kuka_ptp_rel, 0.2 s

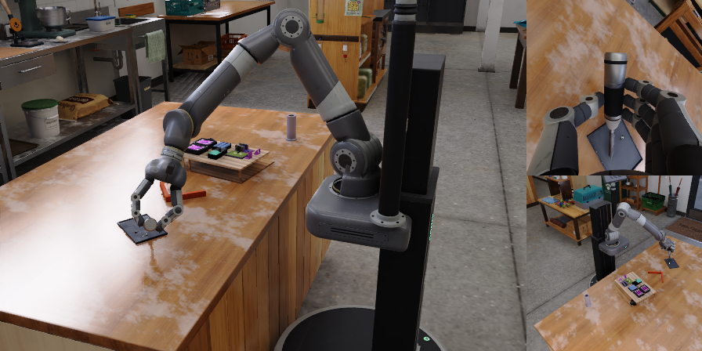R joints 17 28 45 114 19 34 -41, 534 336 87, 7 61 -79, 85 38 37, 28, tips 0 -27 176, 30 24 178, 0 24 177, -30 24 177. Torso joints 587. Base. Camera -206 1396 751, 34 -86 -39, -93 -36 -2

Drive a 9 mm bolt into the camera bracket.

PTP_REL {A1 0.90, A2 0.30, A3 -0.28, A4 -0.69, A5 -0.67, A6 1.22, A7 -0.98}
GRIP(12.7)
